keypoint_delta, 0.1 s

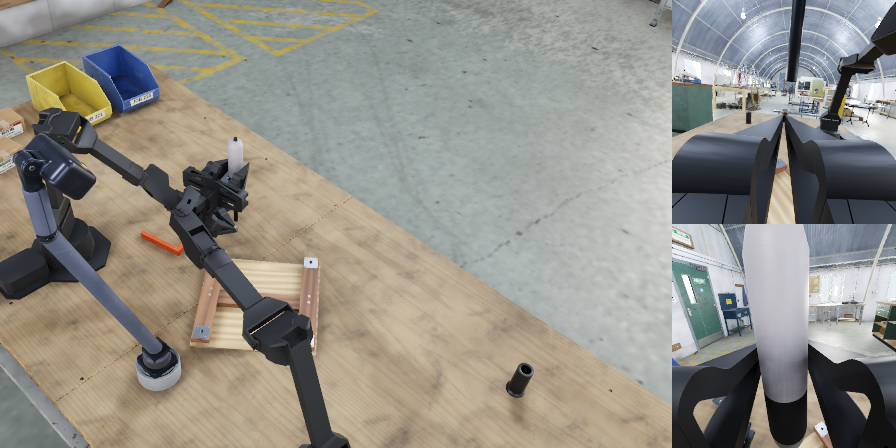R -120 893 1104, 48 -1 88, 88 0 -48, 32. L -135 1085 1097, 80 -14 -58, -59 -4 -81, 2. Camera 1339, 7 69 72, 99 -10 0

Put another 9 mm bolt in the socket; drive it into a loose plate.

R500500500509500495490500505 L500490499501500502496499494
